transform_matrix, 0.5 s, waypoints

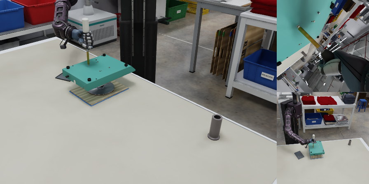R 619 -218 253, 91 41 -7, -42 90 -14, 0, tips 29 53 86, 17 31 58, 5 29 58, -7 26 55, -18 25 53. Base. Camera 1779 8 705, -86 0 -51, -1 100 1
matrix: -0.009 -0.418 0.908 0.619 -0.157 0.898 0.411 -0.218 -0.987 -0.139 -0.074 0.253; gripper: 0.000; thumb: 0.029 0.053 0.086; index: 0.017 0.031 0.058; middle: 0.005 0.029 0.058; ring: -0.007 0.026 0.055; little: -0.018 0.025 0.053
base: 0.000 0.000 0.000

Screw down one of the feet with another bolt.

matrix: -0.013 -0.418 0.908 0.618 -0.159 0.898 0.411 -0.218 -0.987 -0.139 -0.078 0.258; thumb: 0.029 0.056 0.085; index: 0.018 0.038 0.048; middle: 0.004 0.040 0.048; ring: -0.009 0.036 0.043; little: -0.019 0.034 0.038
